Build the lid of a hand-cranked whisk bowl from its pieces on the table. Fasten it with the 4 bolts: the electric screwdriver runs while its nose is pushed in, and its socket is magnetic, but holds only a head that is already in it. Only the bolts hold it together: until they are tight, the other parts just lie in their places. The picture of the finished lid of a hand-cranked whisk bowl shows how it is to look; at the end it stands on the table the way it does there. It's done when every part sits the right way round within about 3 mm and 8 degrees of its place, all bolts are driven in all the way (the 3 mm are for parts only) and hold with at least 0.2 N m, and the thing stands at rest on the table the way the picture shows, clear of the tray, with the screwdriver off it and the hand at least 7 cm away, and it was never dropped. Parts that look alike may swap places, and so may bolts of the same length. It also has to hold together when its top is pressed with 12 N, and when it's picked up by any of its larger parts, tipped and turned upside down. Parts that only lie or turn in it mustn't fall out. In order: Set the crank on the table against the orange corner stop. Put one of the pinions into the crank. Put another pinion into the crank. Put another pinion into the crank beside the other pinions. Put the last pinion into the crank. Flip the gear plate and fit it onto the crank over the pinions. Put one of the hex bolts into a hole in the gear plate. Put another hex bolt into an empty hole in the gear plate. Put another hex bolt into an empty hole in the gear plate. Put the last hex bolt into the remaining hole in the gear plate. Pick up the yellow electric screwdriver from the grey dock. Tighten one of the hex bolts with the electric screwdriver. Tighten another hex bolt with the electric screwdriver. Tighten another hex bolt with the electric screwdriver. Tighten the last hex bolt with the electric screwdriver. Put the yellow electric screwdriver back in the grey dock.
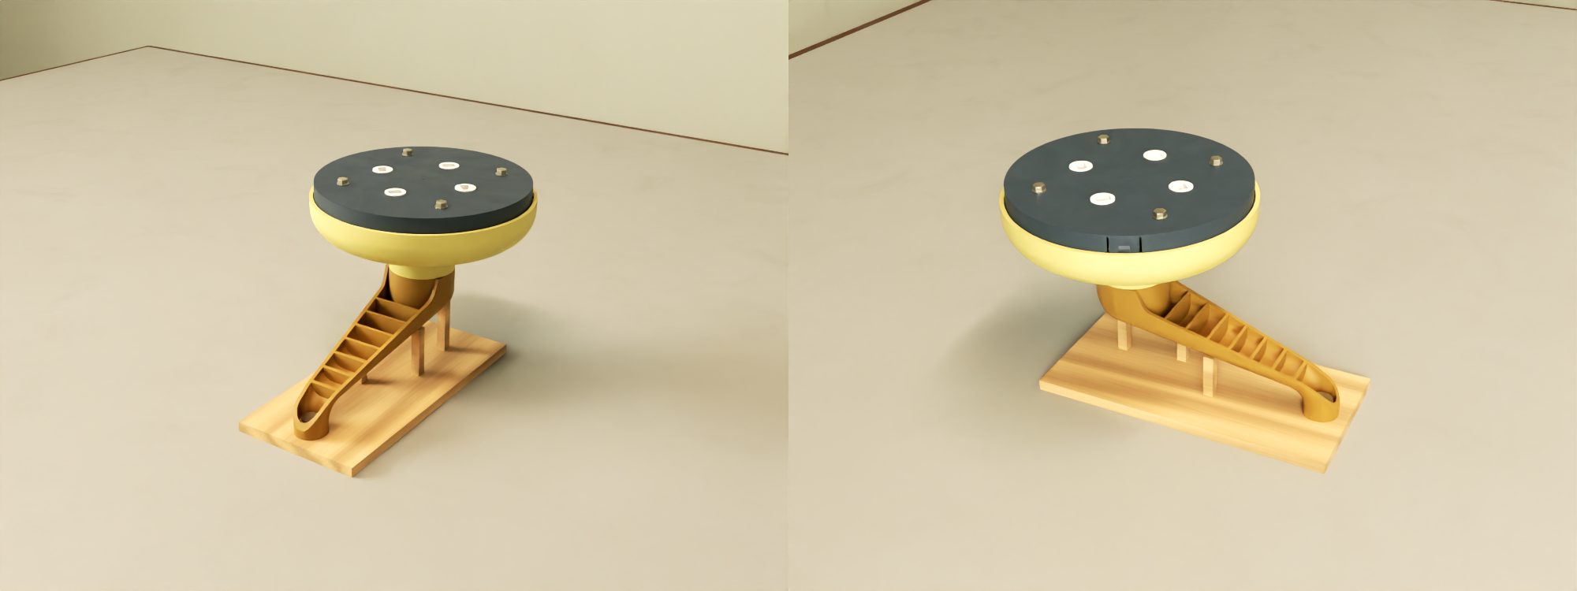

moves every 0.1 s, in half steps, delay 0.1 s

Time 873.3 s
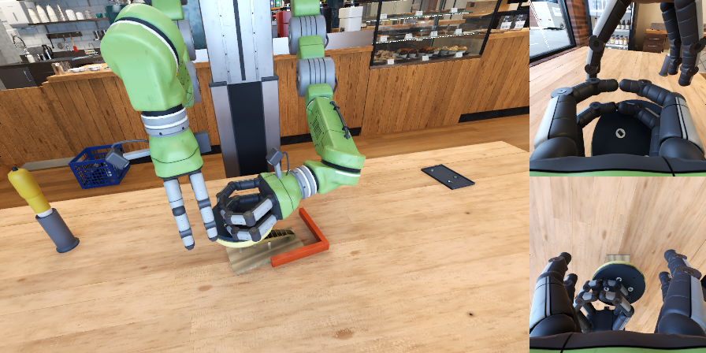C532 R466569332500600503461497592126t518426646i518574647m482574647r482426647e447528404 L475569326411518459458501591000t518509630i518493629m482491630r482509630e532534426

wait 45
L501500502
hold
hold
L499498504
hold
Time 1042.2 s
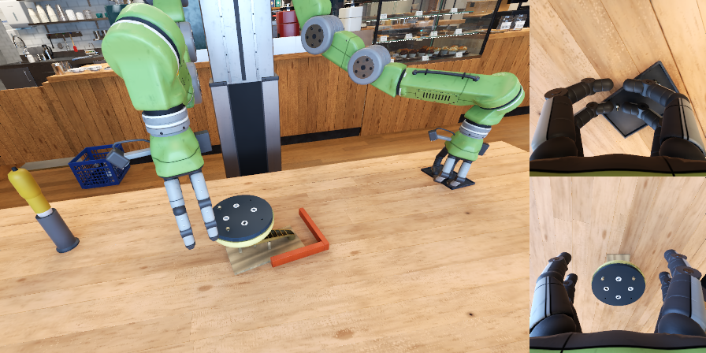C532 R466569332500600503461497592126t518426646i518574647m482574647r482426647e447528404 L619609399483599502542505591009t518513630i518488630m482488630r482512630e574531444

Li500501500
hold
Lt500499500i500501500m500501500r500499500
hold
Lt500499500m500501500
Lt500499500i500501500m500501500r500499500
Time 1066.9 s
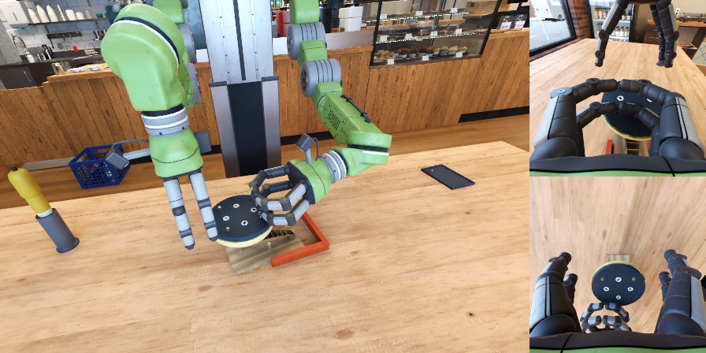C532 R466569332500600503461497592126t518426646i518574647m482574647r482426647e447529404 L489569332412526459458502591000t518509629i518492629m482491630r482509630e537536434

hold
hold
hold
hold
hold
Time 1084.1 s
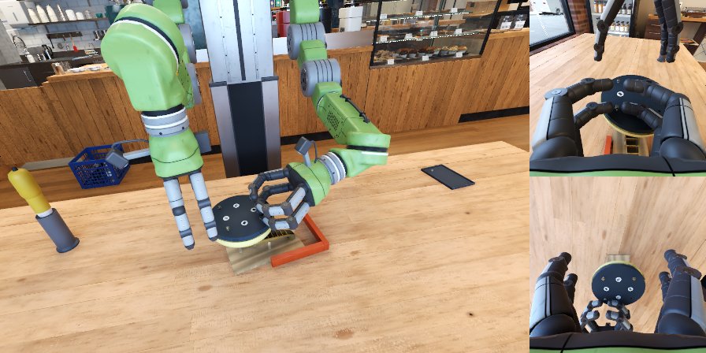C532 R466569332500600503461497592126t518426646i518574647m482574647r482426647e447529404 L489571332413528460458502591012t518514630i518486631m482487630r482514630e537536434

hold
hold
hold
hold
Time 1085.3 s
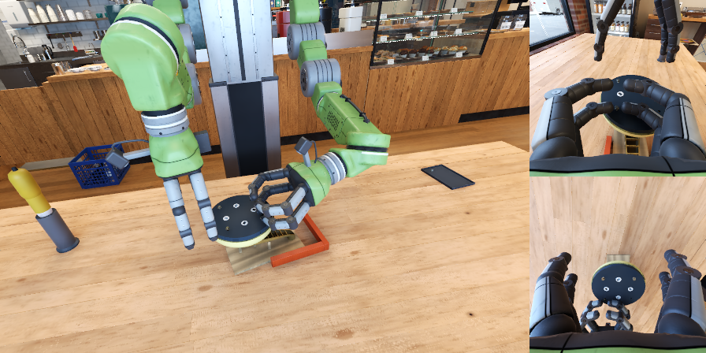C532 R466569332500600503461497592126t518426646i518574647m482574647r482426647e447529404 L489571332413528460458502591012t518514630i518486631m482487630r482514630e537536434

hold
hold
hold
hold
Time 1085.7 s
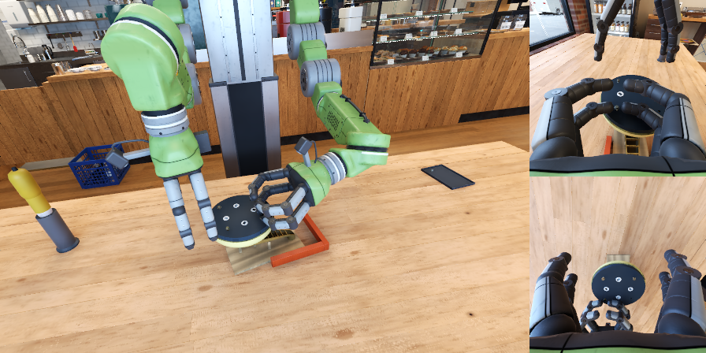C532 R466569332500600503461497592126t518426646i518574647m482574647r482426647e447529404 L489571332413528460458502591012t518514630i518486631m482487630r482514630e537536434

hold
hold
hold
hold
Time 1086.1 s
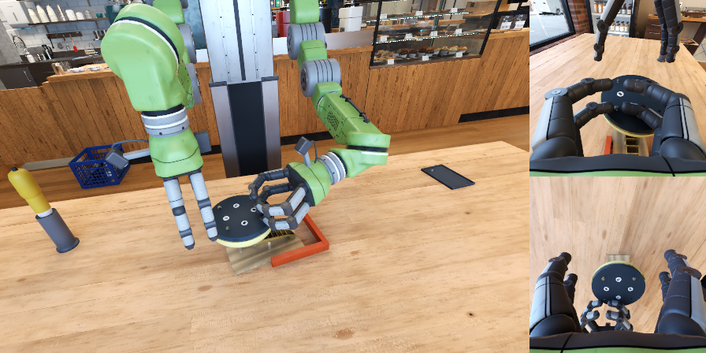C532 R466569332500600503461497592126t518426646i518574647m482574647r482426647e447529404 L489571332413528460458502591012t518514630i518486631m482487630r482514630e537536434

hold
hold
hold
hold
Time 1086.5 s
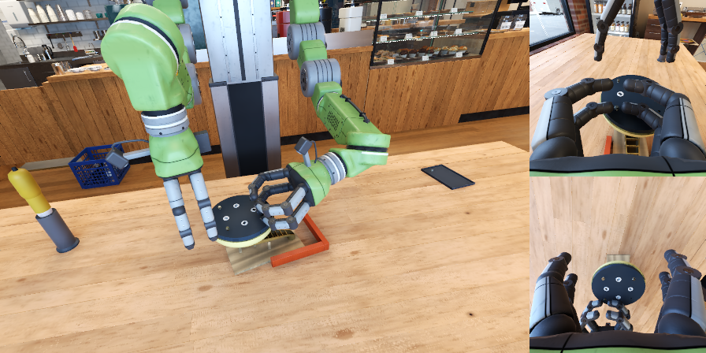C532 R466569332500600503461497592126t518426646i518574647m482574647r482426647e447529404 L489571332413528460458502591012t518514630i518486631m482487630r482514630e537536434

hold
hold
hold
hold
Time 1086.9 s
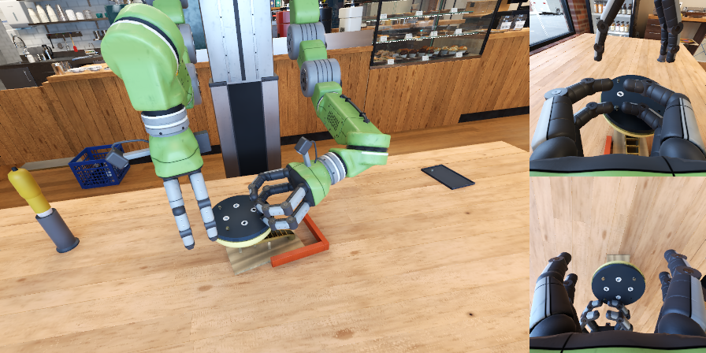C532 R466569332500600503461497592126t518426646i518574647m482574647r482426647e447529404 L489571332413528460458502591012t518514630i518486631m482487630r482514630e537536434

hold
hold
hold
hold
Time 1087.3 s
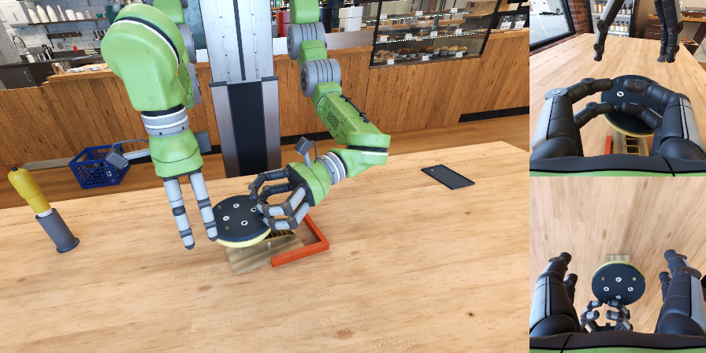C532 R466569332500600503461497592126t518426646i518574647m482574647r482426647e447529404 L489571332413528460458502591012t518514630i518486631m482487630r482514630e537536434

hold
hold
hold
hold
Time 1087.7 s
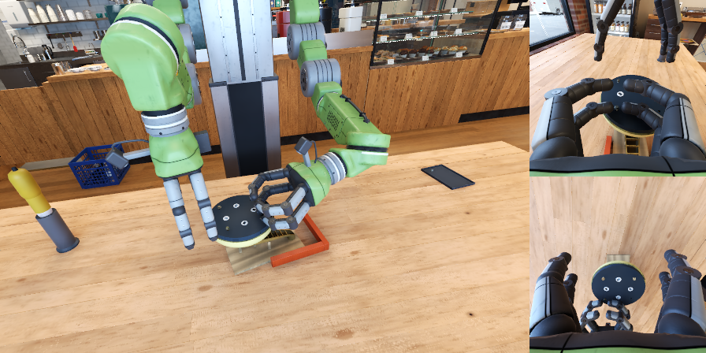C532 R466569332500600503461497592126t518426646i518574647m482574647r482426647e447529404 L489571332413528460458502591012t518514630i518486631m482487630r482514630e537536434

hold
hold
hold
hold
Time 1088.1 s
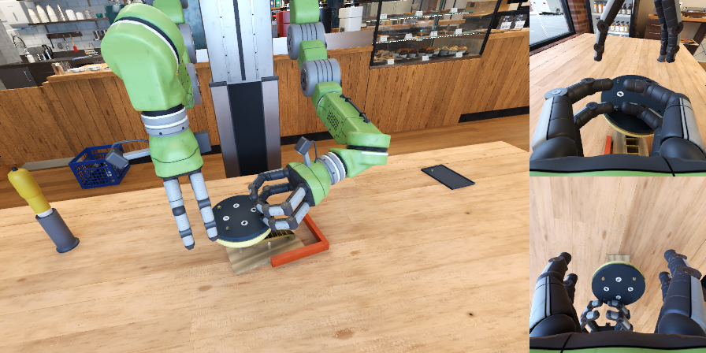C532 R466569332500600503461497592126t518426646i518574647m482574647r482426647e447529404 L489571332413528460458502591012t518514630i518486631m482487630r482514630e537536434

hold
hold
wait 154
L501496502
L503490503
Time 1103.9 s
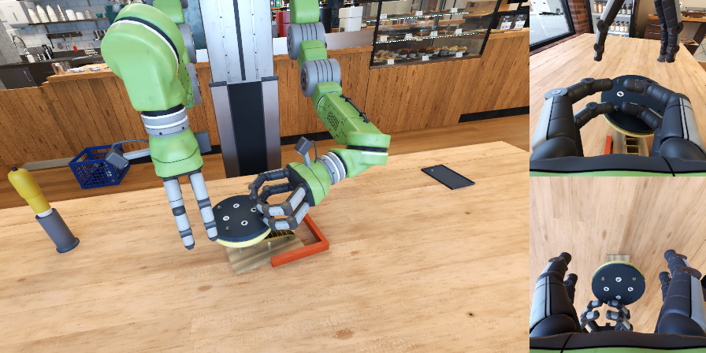C532 R466569332500600503461497592126t518426646i518574647m482574647r482426647e447529404 L489571332413528460458502591012t518514630i518486631m482487630r482514630e537536434

L508482506
L517474510
L532472518499500496500
L550476532499498490500
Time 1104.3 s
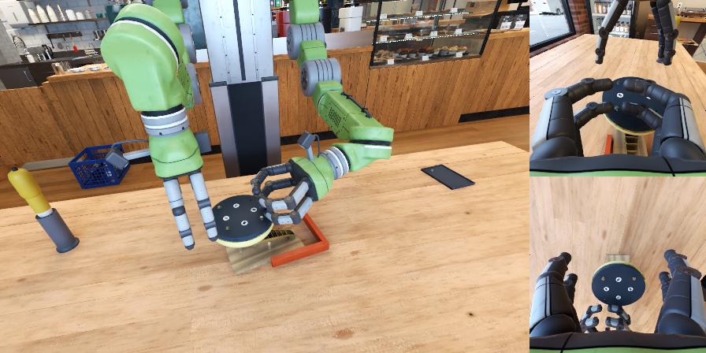C532 R466569332500600503461497592126t518426646i518574647m482574647r482426647e447529404 L492567334413529459458502591012t518514630i518486631m482487630r482514630e538536437

L568486544502492483500
L578496551502490477500
L586504555503488474500
L586510555503488472500
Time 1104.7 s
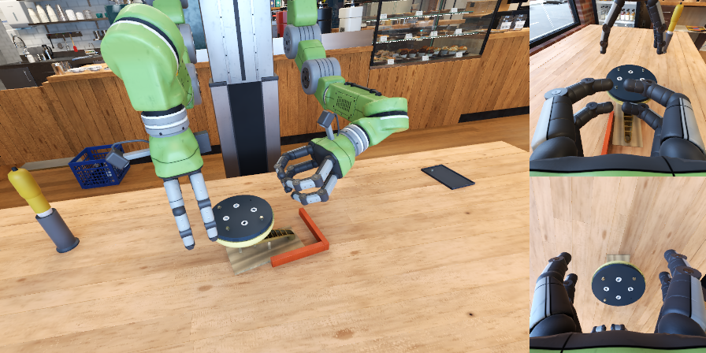C532 R466569332500600503461497592126t518426646i518574647m482574647r482426647e447529404 L508566343421541454453508588012t518514630i518486631m482487630r482514630e540537449

L586516555505490472500
L585520553507490473500
L585526553507490473500
L583530552510492475500
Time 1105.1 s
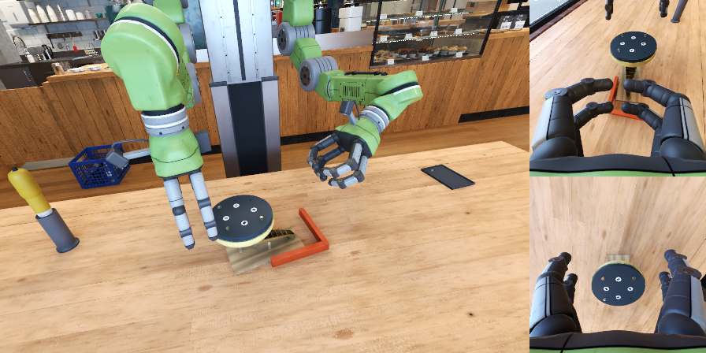C532 R466569332500600503461497592126t518426646i518574647m482574647r482426647e447529404 L525570353433555450448514584012t518514630i518486631m482487630r482514630e540538457

L583530554512492474500
L583530554512492476500
L585528553512494476500
L585526553515494477500
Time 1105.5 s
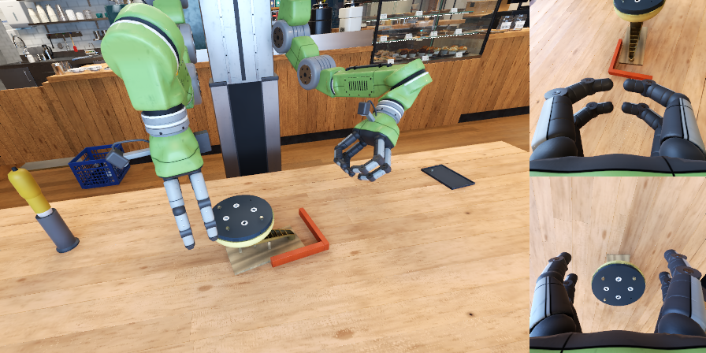C532 R466569332500600503461497592126t518426646i518574647m482574647r482426647e447529404 L544577364448570451445517582012t518514630i518486631m482487630r482514630e540538463

L586524555517494479500
L585522553517494479500
L587522553519494480500
L587522553520494482500
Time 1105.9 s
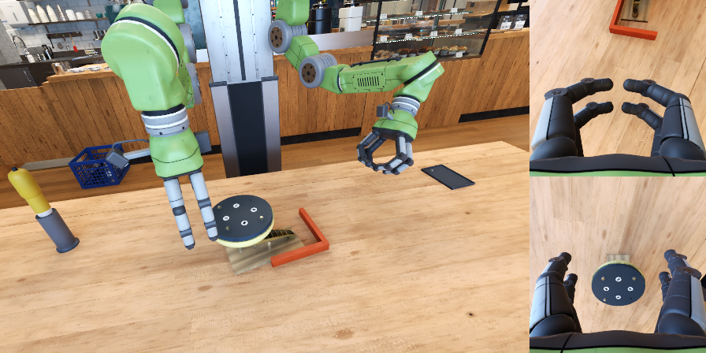C532 R466569332500600503461497592126t518426646i518574647m482574647r482426647e447529404 L566584377464583458444517581012t518514630i518486631m482487630r482514630e543536464

L589522552521494484500
L589520552521494484500
L587520553521496486500
L587520553524496487500
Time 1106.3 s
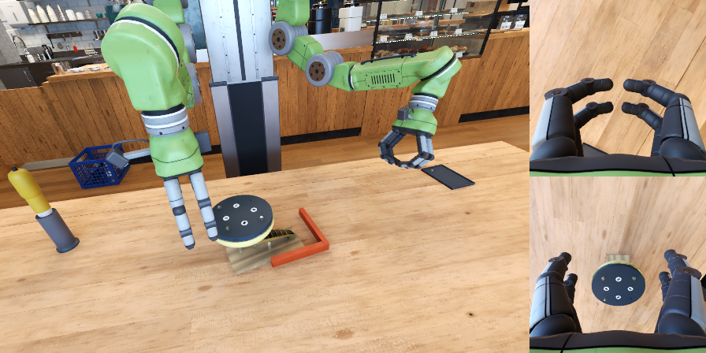C532 R466569332500600503461497592126t518426646i518574647m482574647r482426647e447529404 L586589389475592469442511581012t518514630i518486631m482487630r482514630e549535462

L587520553524496489500
L587520553523496492500
L586522551523496494500
L584524550523496494500e558496476
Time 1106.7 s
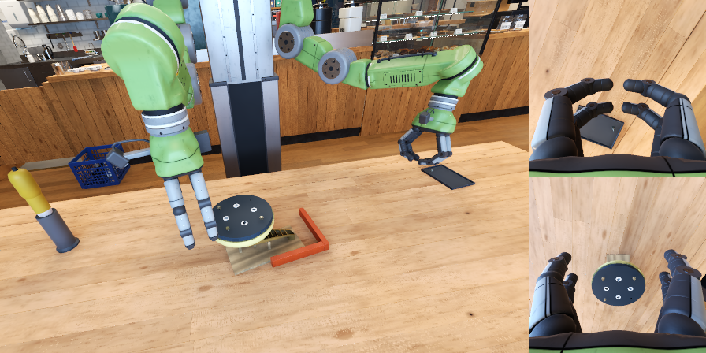C532 R466569332500600503461497592126t518426646i518574647m482574647r482426647e447529404 L605595400481597484440501580012t518514630i518486631m482487630r482514630e560532457

L570524543519498495500
L540526526512498497500
L515522510505500496500
hold
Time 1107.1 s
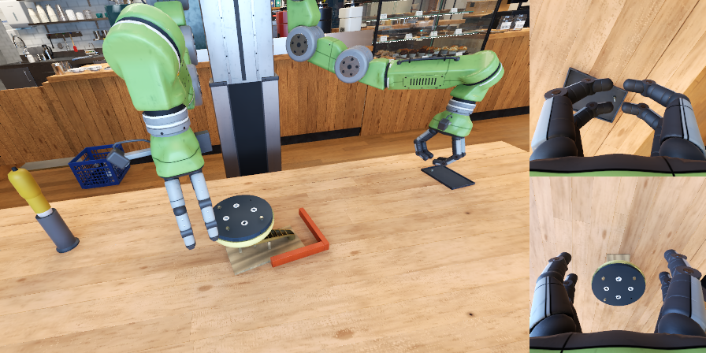C532 R466569332500600503461497592126t518426646i518574647m482574647r482426647e447529404 L618601408482598495439493579012t518514630i518486631m482487630r482514630e567533455

L499500502
hold
L498500501
hold
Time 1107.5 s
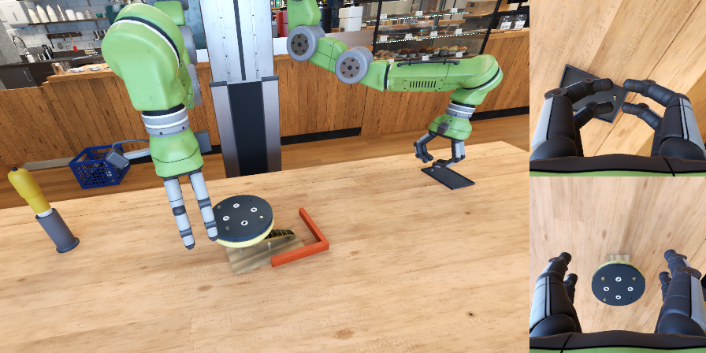C532 R466569332500600503461497592126t518426646i518574647m482574647r482426647e447529404 L618602409484599496439493579012t518514630i518486631m482487630r482514630e567533455

hold
hold
hold
hold
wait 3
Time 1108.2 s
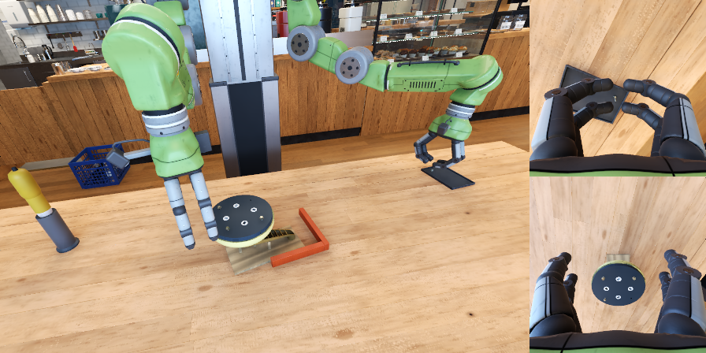C532 R466569332500600503461497592126t518426646i518574647m482574647r482426647e447529404 L618602408484599496439493579012t518514630i518486631m482487630r482514630e567533455

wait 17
L499500502500498500500
L498504501500494500500
L500510500500490500500
L499522498499484498500
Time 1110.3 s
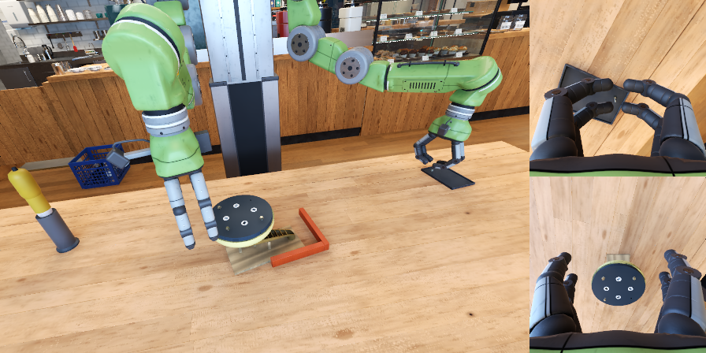C532 R466569332500600503461497592126t518426646i518574647m482574647r482426647e447529404 L618604408483599495436493576012t518514630i518486631m482487630r482514630e567533455

L501528498499478498500
L499524498499482498500
L500514500499492498500
hold
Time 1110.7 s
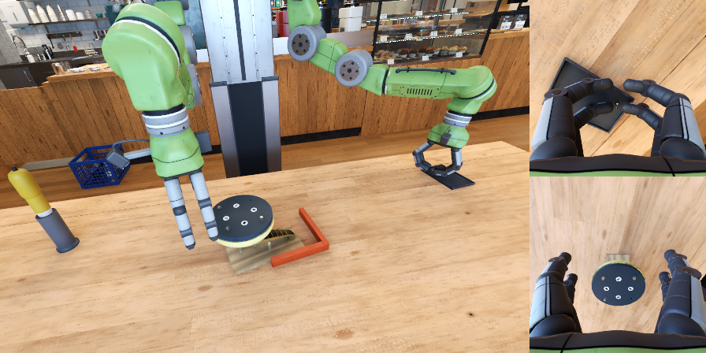C532 R466569332500600503461497592126t518426646i518574647m482574647r482426647e447529404 L619609407485599494427493568012t518514630i518486631m482487630r482514630e567535455

L498500501
hold
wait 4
L499498502500498500500
hold
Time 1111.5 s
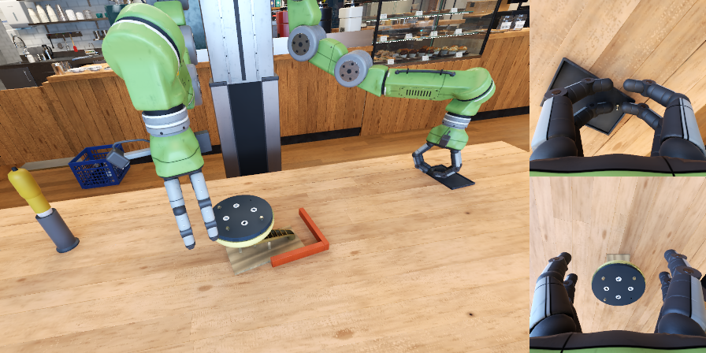C532 R466569332500600503461497592126t518426646i518574647m482574647r482426647e447529404 L619609407485599494427493568012t518514630i518486631m482487630r482514630e567535455

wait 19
L496498501
L496496499500502500500
hold
L500496500500502500500
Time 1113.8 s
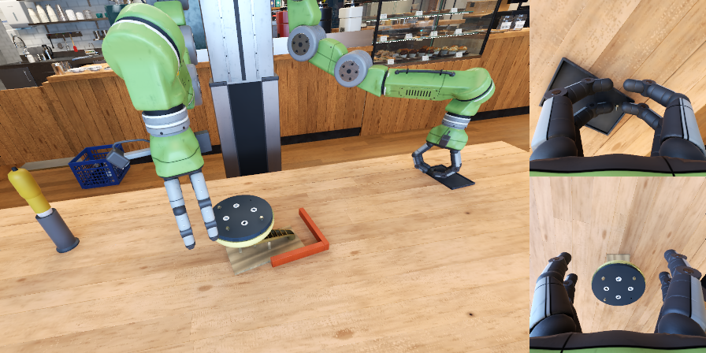C532 R466569332500600503461497592126t518426646i518574647m482574647r482426647e447529404 L619609407485599494427493568012t518514630i518486631m482487630r482514630e567535455

hold
hold
hold
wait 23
L496498501498502501500
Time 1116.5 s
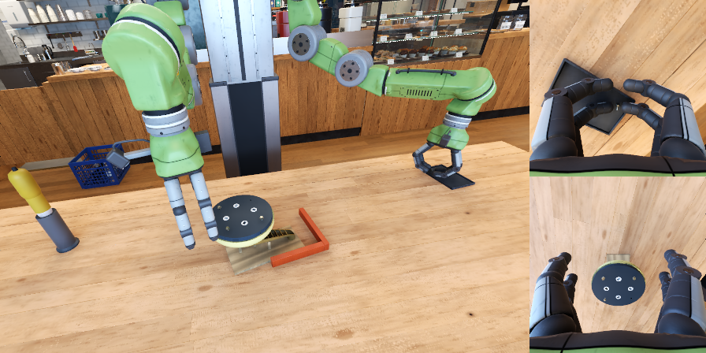C532 R466569332500600503461497592126t518426646i518574647m482574647r482426647e447529404 L619609407485599494428493569012t518514630i518486631m482487630r482514630e567535455

L496498501498504501500
L499498502
L499498502500502500500
hold
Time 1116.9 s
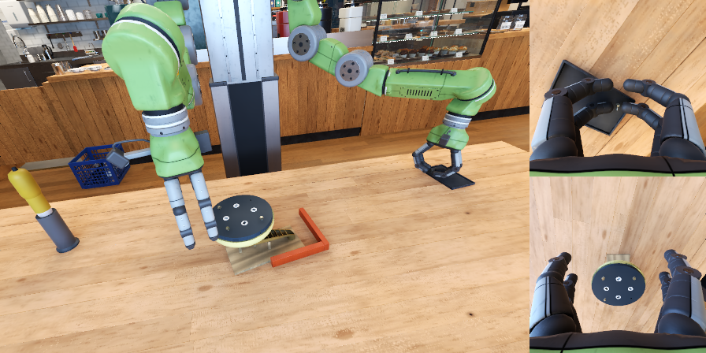C532 R466569332500600503461497592126t518426646i518574647m482574647r482426647e447529404 L619609407484599494429493570012t518514630i518486631m482487630r482514630e567535455

L498498501
hold
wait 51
L498500501499498498500
hold
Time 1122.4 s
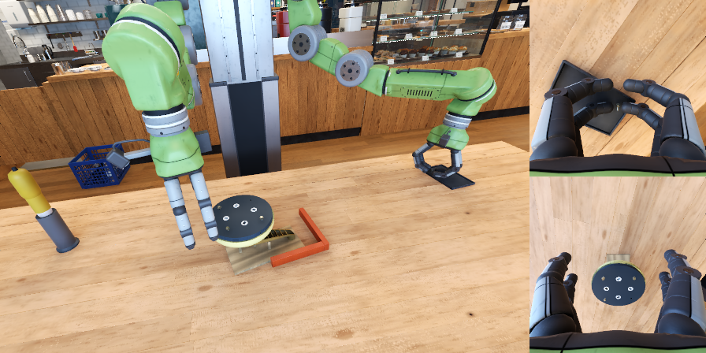C532 R466569332500600503461497592126t518426646i518574647m482574647r482426647e447529404 L619609407485599493429494570012t518514630i518486631m482487630r482514630e567535455

L499498502500498500500
hold
L499498502500498500500
hold
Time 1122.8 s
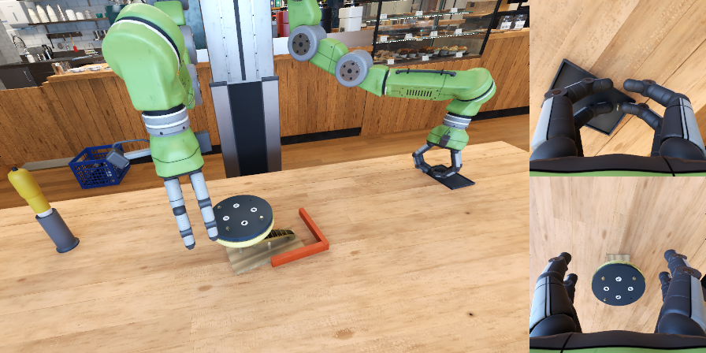C532 R466569332500600503461497592126t518426646i518574647m482574647r482426647e447529404 L619609407485599493428493569012t518514630i518486631m482487630r482514630e567535455

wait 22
Lt500498500i500501500m500501500r500499500
Li500502499
Lt500497499i500504498m500503499r500497499
hold
hold
Lt500499500r500498500
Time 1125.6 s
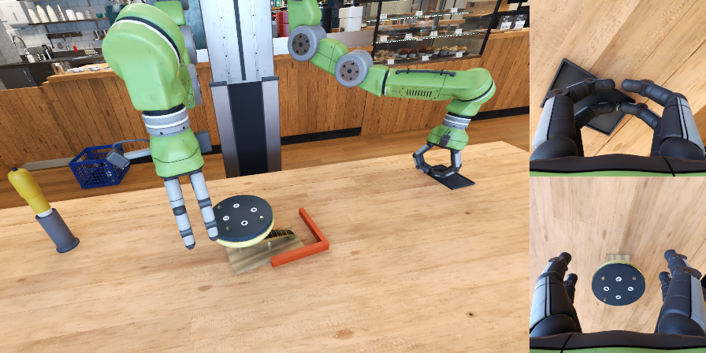C532 R466569332500600503461497592126t518426646i518574647m482574647r482426647e447529404 L619610407485599493428493569005t518511630i518490629m482489629r482510629e567535455

Lt500499500i500501500m500501500r500499500
Lt500499500i500501500m500501500r500499500
Lt500499500i500501500m500502500r500499500
Lt500499500i500501500
Lt500499500i500501500r500499500
Lt500499500i500502500m500501500r500498500
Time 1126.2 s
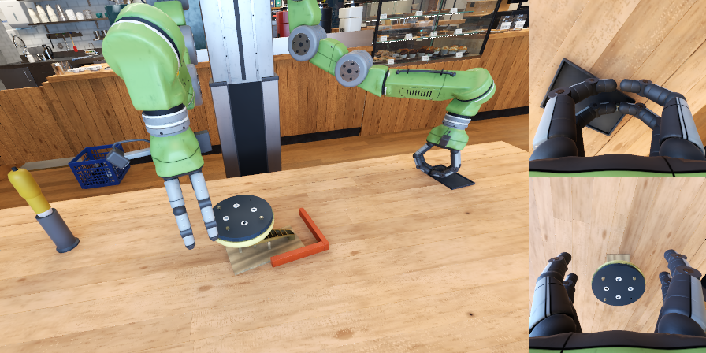C532 R466569332500600503461497592126t518426646i518574647m482574647r482426647e447529404 L619610407485599493428493569003t518510630i518491629m482491629r482509629e567535455

Lt500499500
Lt500499500m500502499r500498499
Lt500499500i500501500
Lt500499500r500498499
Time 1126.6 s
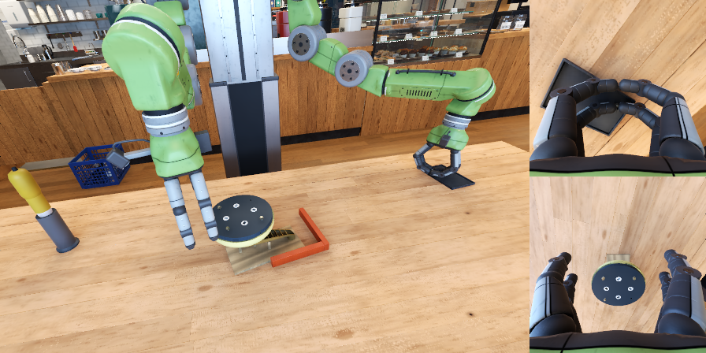C532 R466569332500600503461497592126t518426646i518574647m482574647r482426647e447529404 L619610407485599493428493569000t518508630i518493629m482491630r482509630e567535455

hold
hold
hold
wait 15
L498496501
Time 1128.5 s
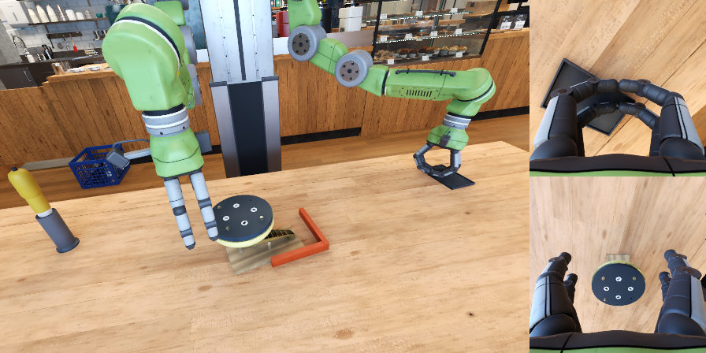C532 R466569332500600503461497592126t518426646i518574647m482574647r482426647e447529404 L619610407485599493428493569000t518508630i518493629m482491630r482509630e567535455

L498492501
L496488501
L497486503
L499484502
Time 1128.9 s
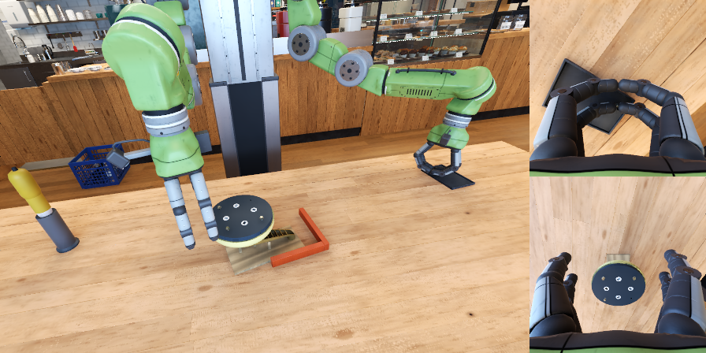C532 R466569332500600503461497592126t518426646i518574647m482574647r482426647e447529404 L619608407485599493428494569000t518508630i518493629m482491630r482509630e567535455

L498482501
L498486501
hold
hold
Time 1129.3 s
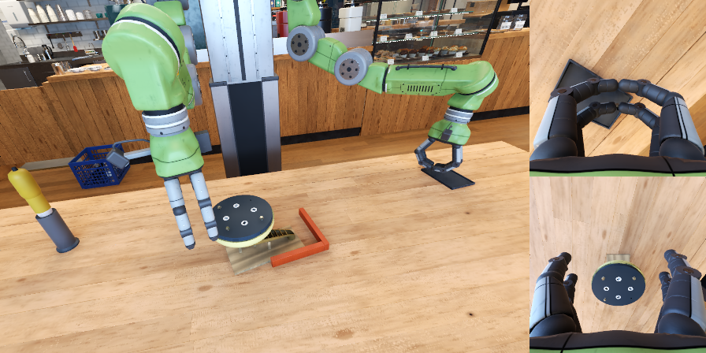C532 R466569332500600503461497592126t518426646i518574647m482574647r482426647e447529404 L619605407485599493428494569000t518508630i518493629m482491630r482509630e567534455

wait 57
L500500500499500498500
L501504498497500497500
L503508495494498493500
L504512493494498491500
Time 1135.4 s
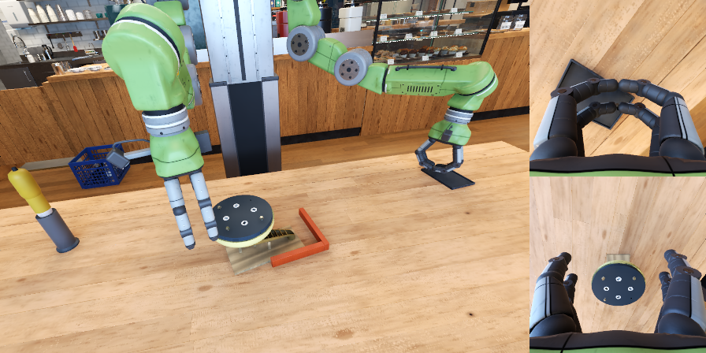C532 R466569332500600503461497592126t518426646i518574647m482574647r482426647e447529404 L620607406487599491427497568000t518508630i518493629m482491630r482509630e566535456

L506514492494500493500
L505510495494500493500
L501506498
hold
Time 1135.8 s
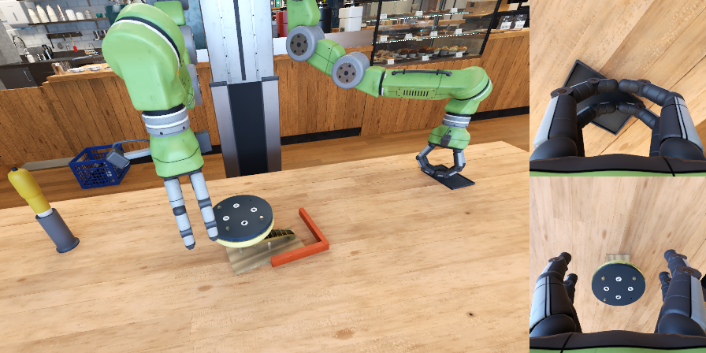C532 R466569332500600503461497592126t518426646i518574647m482574647r482426647e447529404 L621609405491599488427502568000t518508630i518493629m482491630r482509630e565536456

hold
hold
hold
hold
